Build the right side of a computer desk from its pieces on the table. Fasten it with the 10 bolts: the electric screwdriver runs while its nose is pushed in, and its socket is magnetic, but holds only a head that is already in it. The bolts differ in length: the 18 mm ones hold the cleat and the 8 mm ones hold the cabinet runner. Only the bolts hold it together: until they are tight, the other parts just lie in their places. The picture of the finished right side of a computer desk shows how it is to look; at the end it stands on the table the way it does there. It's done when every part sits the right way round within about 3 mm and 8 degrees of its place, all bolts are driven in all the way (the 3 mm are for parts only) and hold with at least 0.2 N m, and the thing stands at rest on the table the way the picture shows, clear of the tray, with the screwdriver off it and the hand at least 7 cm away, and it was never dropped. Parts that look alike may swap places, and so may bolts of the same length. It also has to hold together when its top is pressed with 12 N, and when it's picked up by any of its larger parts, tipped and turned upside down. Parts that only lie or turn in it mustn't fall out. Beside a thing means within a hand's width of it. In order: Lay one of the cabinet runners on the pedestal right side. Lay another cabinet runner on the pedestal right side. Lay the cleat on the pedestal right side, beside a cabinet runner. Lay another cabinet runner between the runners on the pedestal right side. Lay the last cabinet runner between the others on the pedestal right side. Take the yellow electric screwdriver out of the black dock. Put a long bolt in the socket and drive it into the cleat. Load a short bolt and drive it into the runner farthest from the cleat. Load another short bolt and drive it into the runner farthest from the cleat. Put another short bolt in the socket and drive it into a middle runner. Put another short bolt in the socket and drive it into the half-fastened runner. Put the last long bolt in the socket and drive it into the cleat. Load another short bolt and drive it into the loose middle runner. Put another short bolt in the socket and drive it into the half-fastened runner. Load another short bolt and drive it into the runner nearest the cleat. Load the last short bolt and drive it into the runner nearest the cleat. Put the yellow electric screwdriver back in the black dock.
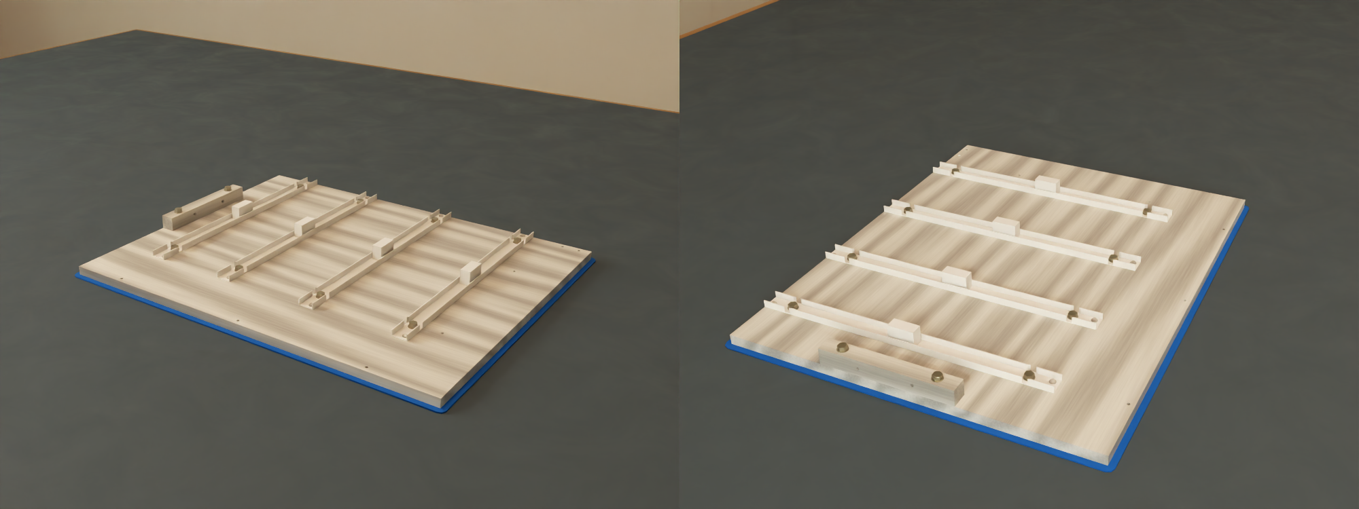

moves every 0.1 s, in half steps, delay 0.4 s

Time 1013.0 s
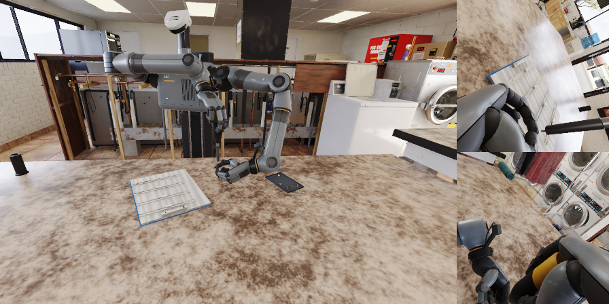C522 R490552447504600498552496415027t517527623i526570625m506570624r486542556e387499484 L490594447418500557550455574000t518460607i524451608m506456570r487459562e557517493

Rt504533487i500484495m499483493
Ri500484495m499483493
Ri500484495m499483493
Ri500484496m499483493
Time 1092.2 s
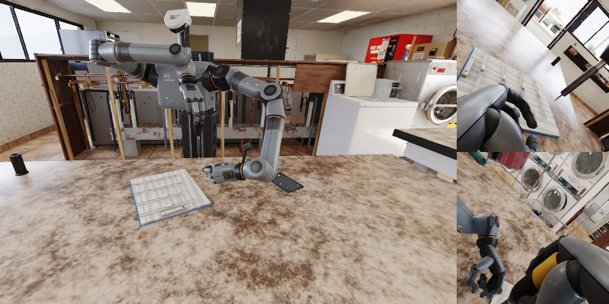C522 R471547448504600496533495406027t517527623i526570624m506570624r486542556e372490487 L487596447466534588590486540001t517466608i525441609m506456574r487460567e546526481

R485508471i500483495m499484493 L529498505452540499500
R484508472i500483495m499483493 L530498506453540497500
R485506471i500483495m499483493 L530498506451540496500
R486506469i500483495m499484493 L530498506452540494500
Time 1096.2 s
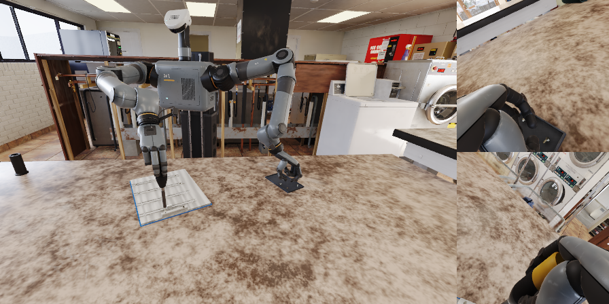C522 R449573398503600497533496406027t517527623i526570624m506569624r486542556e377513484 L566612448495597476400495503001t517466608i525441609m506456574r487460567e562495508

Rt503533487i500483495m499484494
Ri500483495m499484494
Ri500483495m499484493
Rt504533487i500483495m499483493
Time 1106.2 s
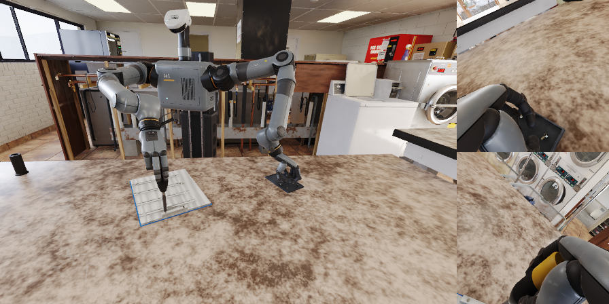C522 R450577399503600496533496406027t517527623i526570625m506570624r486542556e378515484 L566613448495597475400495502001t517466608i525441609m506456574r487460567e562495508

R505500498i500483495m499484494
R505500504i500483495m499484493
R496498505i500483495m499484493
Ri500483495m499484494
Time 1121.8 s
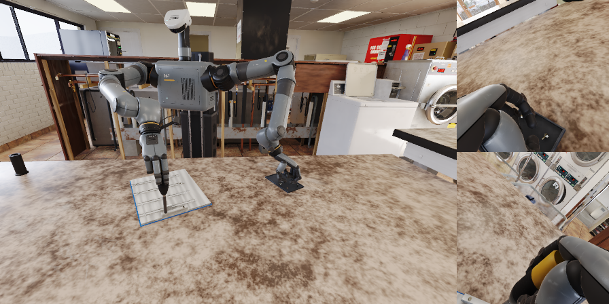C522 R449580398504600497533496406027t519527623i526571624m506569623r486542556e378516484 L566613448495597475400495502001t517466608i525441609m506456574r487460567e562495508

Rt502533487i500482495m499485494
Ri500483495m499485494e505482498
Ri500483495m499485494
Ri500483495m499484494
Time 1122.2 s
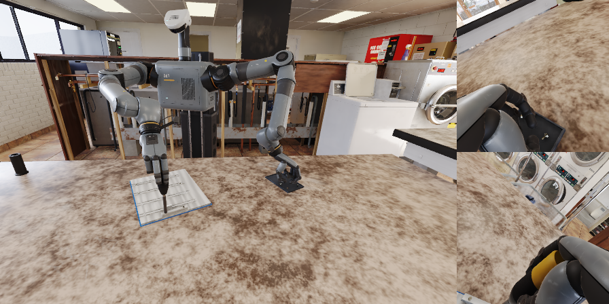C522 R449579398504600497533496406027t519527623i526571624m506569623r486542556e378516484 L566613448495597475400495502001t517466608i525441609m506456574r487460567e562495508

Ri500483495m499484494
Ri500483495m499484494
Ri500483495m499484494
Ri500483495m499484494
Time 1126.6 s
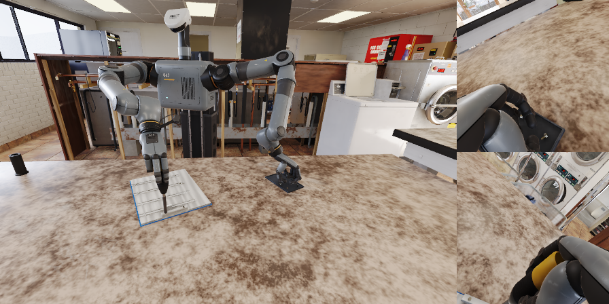C522 R449578398503600497533496406027t517527623i526570624m506570624r486542556e379513484 L566613448495597475400495502001t517466608i525441609m506456574r487460567e562495508

R497498501501500498500i500483495m499484494
R493498501501500494500i500483495m499484494
R490498497501500494500i500483495m499484494
R500498491504500502500i500483495m499484494
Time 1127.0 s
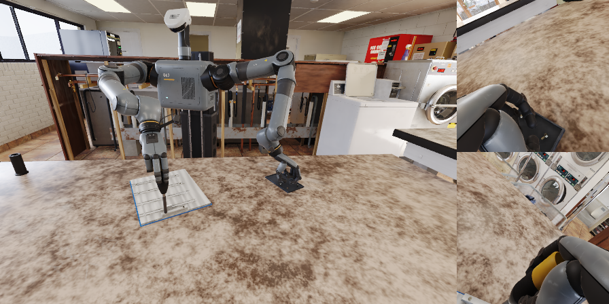C522 R449578398503600497533496406027t517527623i526571625m506570624r486542556e379513484 L566613448495597475400495502001t517466608i525441609m506456574r487460567e562495508

R512496493507500508500i500483495m499484494
R518496504499500511500i500483495m499484493
R513496511489500508500i500483495m499484493
R497496514487500498500i500483495m499484493
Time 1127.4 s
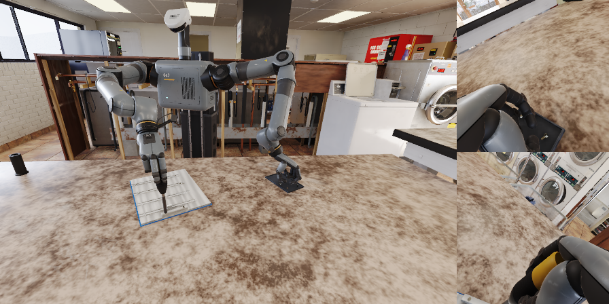C522 R448578398506600498532496406027t517527623i526570624m506570624r486542556e377514484 L566613448495597475400496502001t517466608i525441609m506456574r487460567e562495508

R485496513494500490500i500483495m499484494
R482496500502500487500i500483495m499484494
R490494488508500493500i500483495m499484494
R503492484510500503500i500483495m499484493
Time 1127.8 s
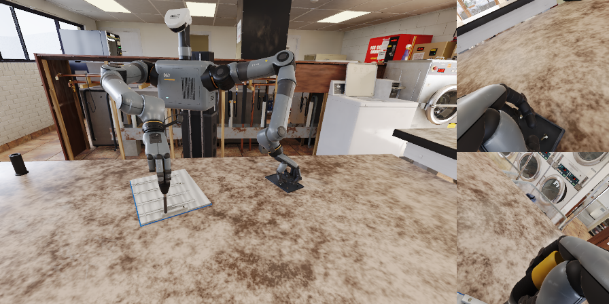C522 R451578399500600496533496406027t517527623i526570624m506570624r486542556e381512484 L566613448495597475400495502001t517466608i525441609m506456574r487460567e562495508

R516492490507498508500i500483495m499484493
R518492504499500511500i500483495m499484493
R511492514489500508500i500483495m499484494
R496492518487500498500i500483495m499484494
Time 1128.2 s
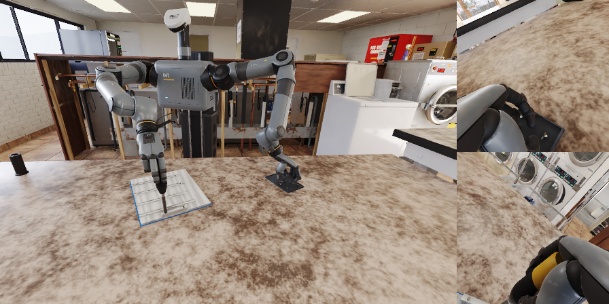C522 R448578397505600499532497405027t517527623i526570624m506570624r486542556e379514484 L566613448495597475400496502001t517466608i525441609m506456574r487460567e562495508

R485496513492500489500i500483495m499484494
R482498500501500489500i500483495m499484493
R487498489510500494500i500483495m499484493
R501498485513500502500i500483495m499484493
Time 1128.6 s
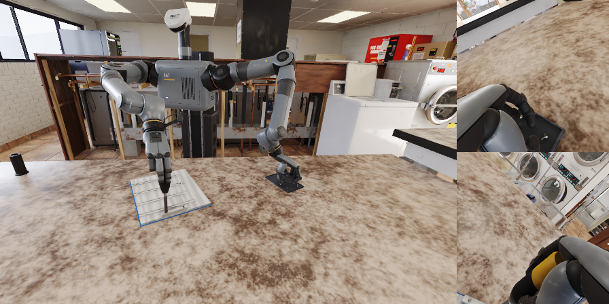C522 R451577399501600494533494406027t517527623i526570624m506570624r486542556e379511484 L566613448495597475400495502001t517466608i525441609m506456574r487460567e562495508

R513498491507500508500i500483495m499484494
R515494505498500508500i500483495m499484494
R506494514493500505500t504533487i500483495m499484494
R494494513491500500500i500483495m499484494
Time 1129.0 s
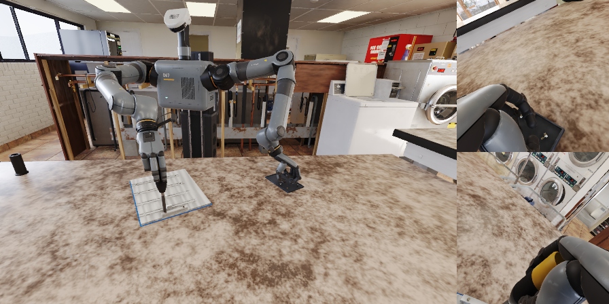C522 R448578398505600499533498405027t517527623i526570624m506570624r486542556e379513484 L566613448495597475400496502001t517466608i525441609m506456574r487460567e562495508

R488494506495500496500i500483496m499484494
R494494499i500483495m499484493
R501494498503500499500i500483495m499484494
R503494499503500499500i500483495m499484494
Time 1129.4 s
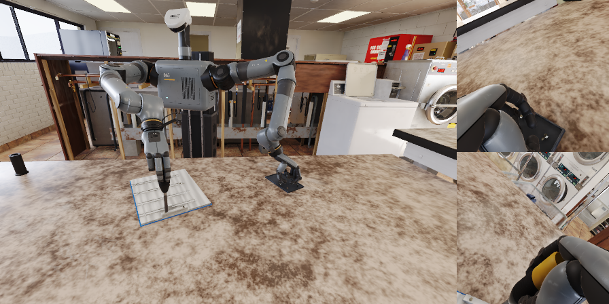C522 R450577399502600496533496406027t517527623i526570624m506570624r486542556e379511484 L566613448495597475400495502001t517466608i525441609m506456574r487460567e562495508

Ri500483495m499484494
Ri500483495m499484494
Ri500483495m499484494
Ri500483495m499484494
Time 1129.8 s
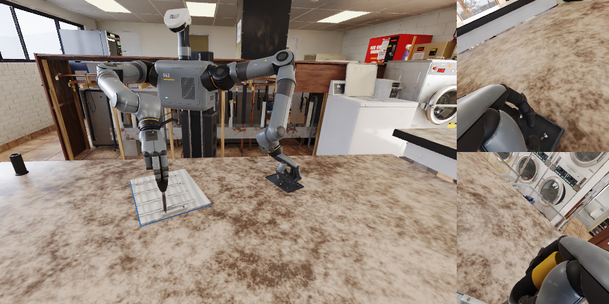C522 R449577399503600497533496406027t517527623i526570625m506570624r486542556e378511484 L566613448495597475400495502001t517466608i525441609m506456574r487460567e562495508

R502488501i500483495m499484493
R502480501i500483495m499484493
R502476501i500483495m499484494
R499476502i500483495m499484494
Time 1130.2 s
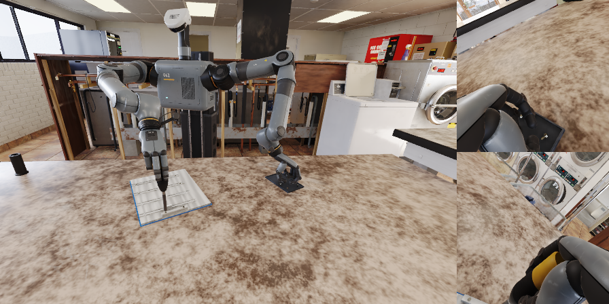C522 R449577399504600497533496406027t517527623i526570625m506570624r486542556e378511484 L566613448495597475400496502001t517466608i525441609m506456574r487460567e562495508

R499484502i500483495m499484494
Ri500483495m499484494
Ri500483495m499484494
Ri500483495m499484493
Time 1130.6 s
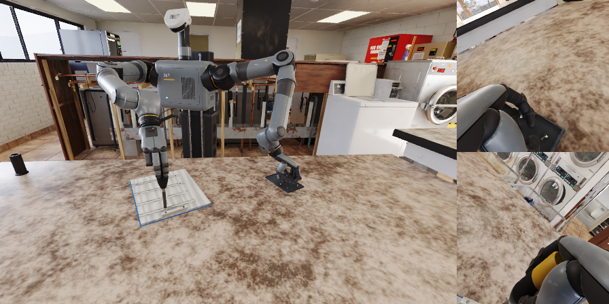C522 R449572399504600497533496406027t517527623i526570625m506570624r486542556e378509484 L566613448495597475400495502001t517466608i525441609m506456574r487460567e562495508

R500496500i500483495m499484493
Ri500483495m499484494
Ri500483495m499484494
Ri500483495m499484494
Ri500483495m499484494
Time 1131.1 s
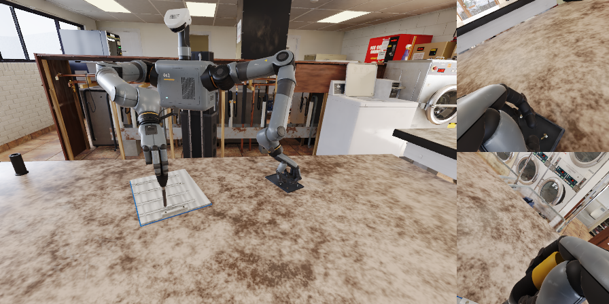C522 R449572399503600497533496406027t517527623i526570625m506570624r486542556e378509484 L566613448495597475400495502001t517466608i525441609m506456574r487460567e562495508

Ri500483495m499484494
Ri500483495m499484493
Ri500483495m499484493
Ri500483495m499484494
Ri500483495m499484494
Ri500483495m499484494
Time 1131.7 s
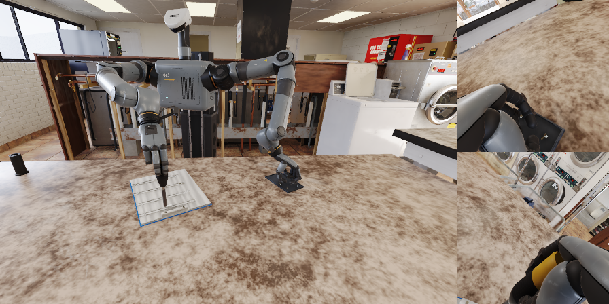C522 R449572398504600497533496406027t517527623i526570625m506570624r486542556e378509484 L566613448495597475400495502001t517466608i525441609m506456574r487460567e562495508

Ri500483495m499484494
Ri500483495m499484494
Ri500483495m499484493
Ri500483495m499484493
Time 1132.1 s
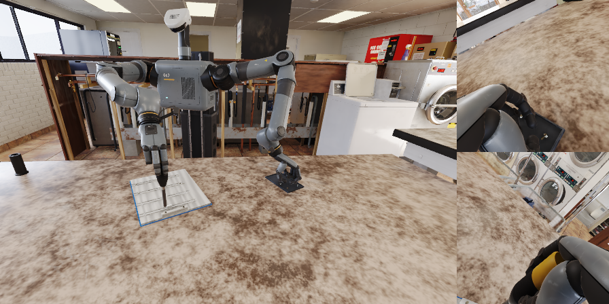C522 R449572398504600497533496406027t517527623i526570625m506570624r486542556e378509484 L566613448495597475400495502001t517466608i525441609m506456574r487460567e562495508

Ri500483495m499484494
Ri500483495m499484494
Ri500483495m499484494
Ri500483495m499484494
Ri500483495m499484494
Ri500483495m499484493
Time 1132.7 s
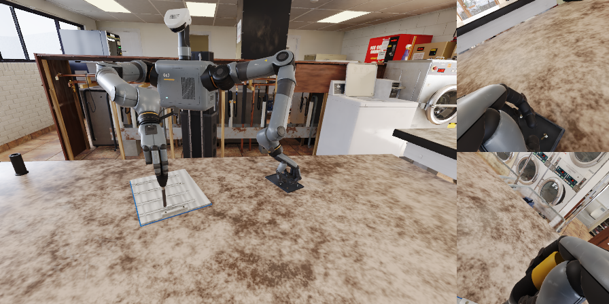C522 R449572398504600497533496406027t517527623i526570625m506570624r486542556e378509484 L566613448495597475400495502001t517466608i525441609m506456574r487460567e562495508

Ri500483495m499484493
Ri500483495m499484494
Ri500483495m499484494
Ri500483495m499484494
Ri500483495m499484494
Ri500483495m499484494
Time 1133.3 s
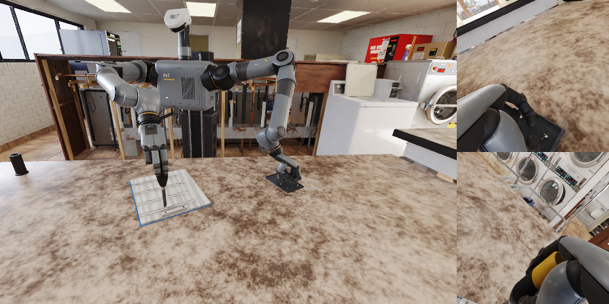C522 R449572398504600497533496406027t517527623i526570625m506570624r486542556e378509484 L566613448495597475400495502001t517466608i525441609m506456574r487460567e562495508

Ri500483495m499484493
Ri500483495m499484493
Ri500483495m499484494
Ri500483495m499484494
Ri500483495m499484494
Ri500483495m499484494
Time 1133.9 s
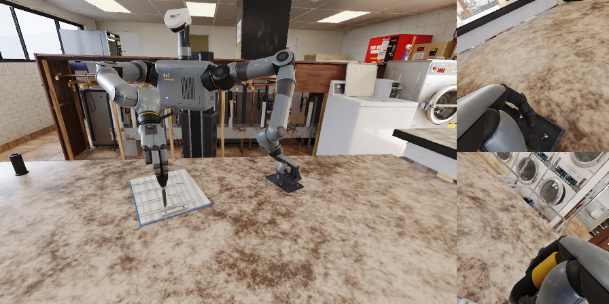C522 R449572398504600497533496406027t517527623i526570625m506570624r486542556e378509484 L566613448495597475400495502001t517466608i525441609m506456574r487460567e562495508

Ri500483495m499484494
Ri500483495m499484493
Ri500483495m499484493
Ri500483495m499484494
Ri500483495m499484494
Ri500483495m499484494
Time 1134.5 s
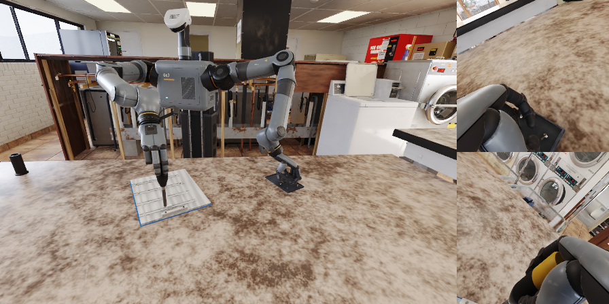C522 R449572398504600497533496406027t517527623i526570625m506570624r486542556e378509484 L566613448495597475400495502001t517466608i525441609m506456574r487460567e562495508

Rt503533487i500483495m499484494
Ri500483495m499484494
Ri500483495m499484493
Ri500483495m499483493
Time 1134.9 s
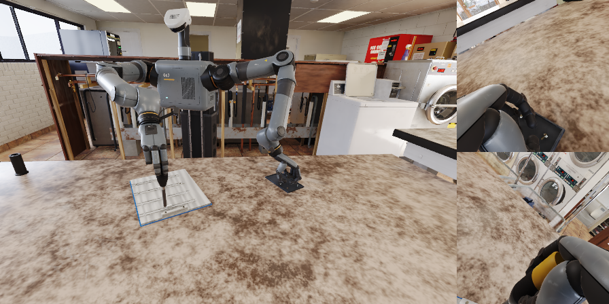C522 R449572398504600497533496406027t517527623i526570625m506570624r486542556e378509484 L566613448495597475400495502001t517466608i525441609m506456574r487460567e562495508

Rt505533487i500483495m499483493
Ri500483495m499483493
Ri500483495m499483493
Ri500483495m499483493
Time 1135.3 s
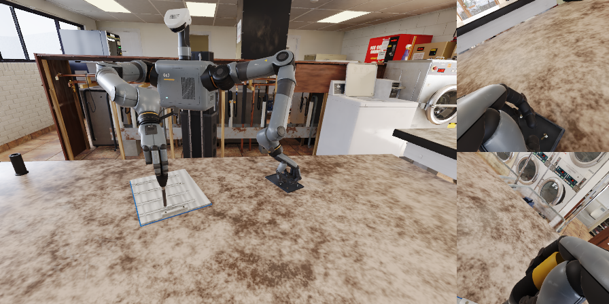C522 R449572398504600497533496406027t516527623i526570624m506570624r486542556e378509484 L566613448495597475400495502001t517466608i525441609m506456574r487460567e562495508

Ri500483495m499483493
Ri500483495m499483493
Ri500483495m499483493 L498502499
R499496502i500483495m499483493 L498510495500504500500
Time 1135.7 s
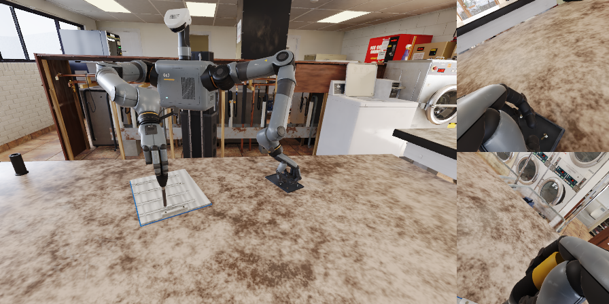C522 R449572398504600497533496406027t516527623i526570624m506570624r486542556e378509484 L566613448495597475400495502001t517466608i525441609m506456574r487460567e562495508

Ri500483495m499483493 L500516491497506501500
R498496499i500483495m499483493 L501514494
Ri500483495m499483493 L498510499500502500500
R499496502i500483495m499483493
Ri500483495m499483493
R499496502i500483495m499483493
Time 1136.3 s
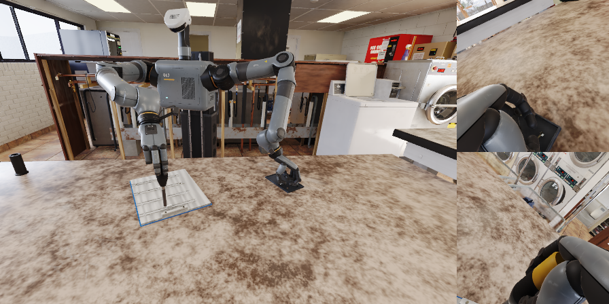C522 R449572399503600497533496406027t516527623i526570624m506570624r486542556e378509484 L566616446494596474400495505001t517466608i525441609m506456574r487460567e562497506

Ri500483495m499483493
Ri500483495m499483493 L500500500
Ri500483495m499483493
Ri500483495m499483493 L500502500
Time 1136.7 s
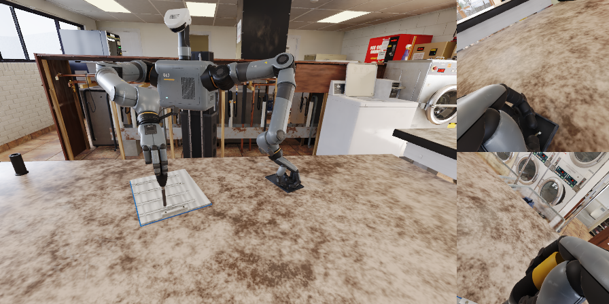C522 R449572398504600497533496406027t516527623i526570624m506570624r486542556e378509484 L565617446494597475400495506001t517466608i525441609m506456574r487460567e562497506

Ri500483495m499483493 L500502500
Ri500483495m499483493 L500502500
Ri500483495m499483493 L500502500
Ri500483495m499483493 L500502500
Ri500483495m499483493 L500502500
Rt506533486i500483495m499483493 L497502501
Ri500483495m499483493 L500500500
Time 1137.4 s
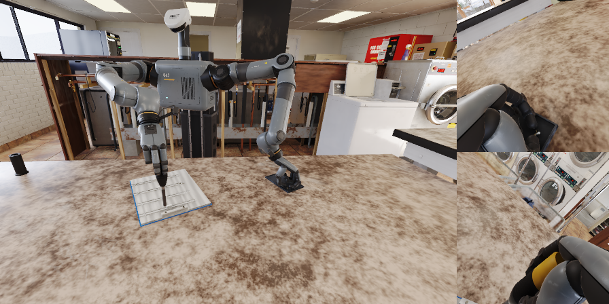C522 R449572398504600497533496406027t516527623i526570624m506570624r486542556e378509484 L565617446494597475400495506001t517466608i525441609m506456574r487460567e562498505

Ri500483495m499483493 L500498500
Ri500483495m499484493 Lt499501500
Rt503533487i500483495m499484494
Ri500482495m499484494 Lt500501500
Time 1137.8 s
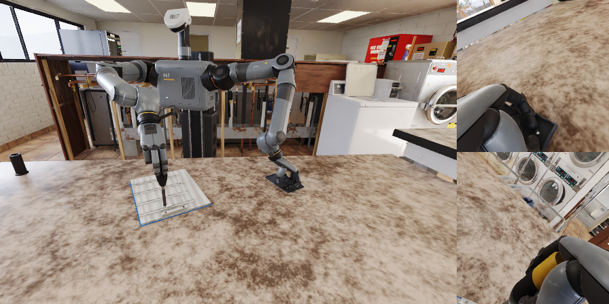C522 R449572399504600497533496406027t517527623i526570624m506570624r486542556e378509484 L565618446494597475400495506001t518466607i525441609m506456574r487460567e562498505

Ri500483495m499484494 L499500502
Ri500483495m499484493
Ri500483495m499484493
Ri500483495m499484493
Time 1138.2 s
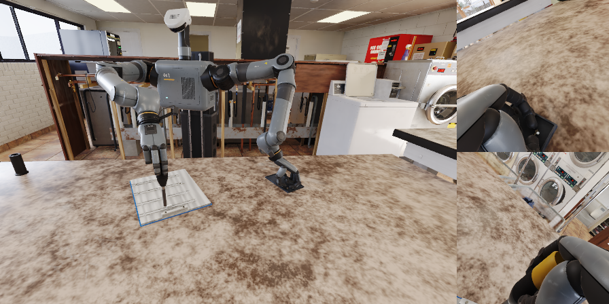C522 R449572398503600497533496406027t518527623i526571625m506569624r486542556e378509484 L565618446494597475400495506001t517466607i525441609m506456574r487460567e562498505

Ri500483495m499484494
Ri500483496m499484494
Ri500483496m499484494
Ri500483495m499484493
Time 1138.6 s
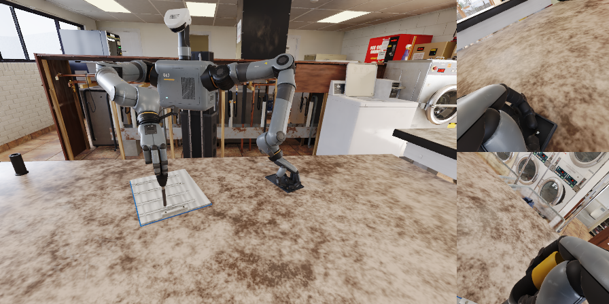C522 R449572398504600497533496406027t518527623i526571624m506570624r486542556e378509484 L565618446494597475400495506002t517467607i525441609m506456574r487460567e562498505

Ri500482495m499484493
Ri500483495m499484493 Lt500500501
Ri500483495m499484494
Ri500483495m499484494 Lt499500501
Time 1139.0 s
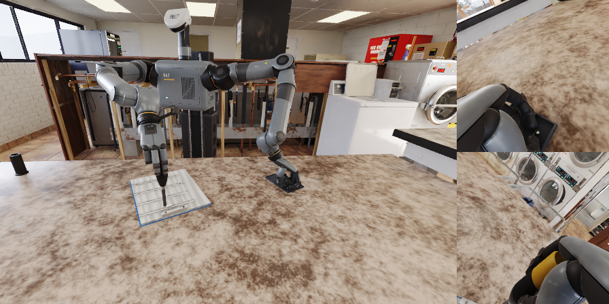C522 R449572398504600497533496406027t518527623i526571625m506570624r486542556e378509484 L565618446494597475400495506002t517467607i525441609m506456574r487460567e562498505

Ri500483495m499484494
Ri500483495m499484494
Rt503533487i500483495m499484493
Ri500483495m499484493
Ri500483495m499484493
Ri500483495m499484493
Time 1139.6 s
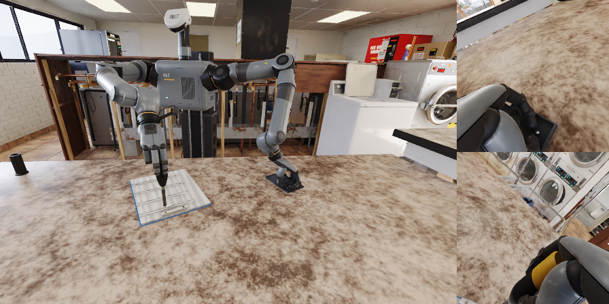C522 R449572398504600497533496406027t517527623i526571625m506570624r486542556e378509484 L565618446494597475400495506001t517466608i525441609m506456574r487460567e562498505

Ri500483495m499484493
Ri500483495m499484493 Lt500500499
Ri500483495m499484493
Ri500483495m499484493
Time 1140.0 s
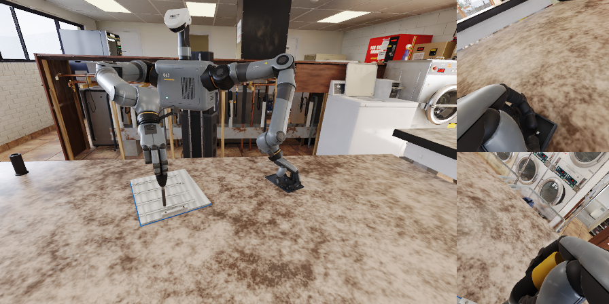C522 R449572398504600497533496406027t517527623i526570625m506570624r486542556e378509484 L565618446494597475400495506001t517466608i525441609m506456574r487460567e562498505

Ri500483496m499484494
Ri500483496m499484494
Rt505533487i500483495m499484494 Lt500500501
Ri500483495m499483494
Ri500483495m499483494
Ri500483495m499484494
Ri500483495m499484493 Lt500501500
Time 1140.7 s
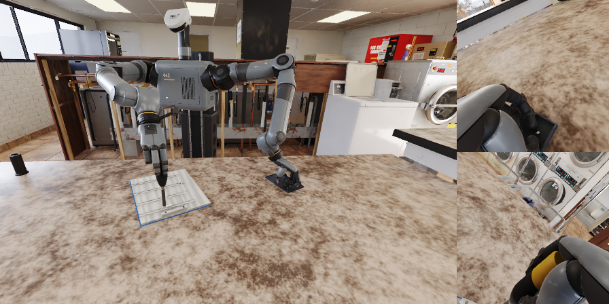C522 R449572398504600497533496406027t516527623i526570625m506570624r486542556e378509484 L565618446494597475400495506001t517466607i525441609m506456574r487460567e562498505

Ri500483495m499484493
Ri500483495m499484493
Ri500483495m499484494
Ri500483495m499484494
